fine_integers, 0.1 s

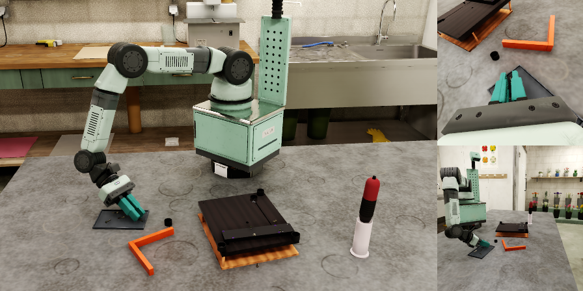R 471 -12 23, -8 82 -57, 100 9 -1, 12. Camera 1141 840 712, -71 -58 -40, -63 78 0
47070,-1166,2314,-15555,-16951,-8077,1197

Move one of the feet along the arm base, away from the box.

47086,-1266,2814,-15554,-16952,-8075,1197
